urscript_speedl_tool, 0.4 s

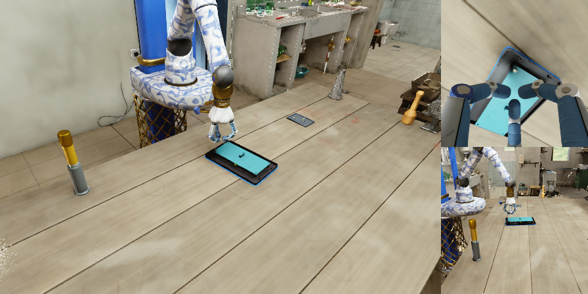R 22 599 916, 0 100 0, 63 0 78, 14, tips 0 -15 133, 13 7 132, -13 8 133. Base. Camera 679, 2 57 82, 100 -4 0

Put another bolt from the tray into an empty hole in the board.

speedl(in_tool([-0.014, 0.077, 0.002, 0.00, 0.00, -0.12]), a=5)
rq_move(231)
set_thumb([0.000, 0.000, 0.000])
set_index([0.000, 0.000, 0.000])
set_middle([0.000, 0.000, 0.000])
set_base([0.000, 0.000, 0.000])
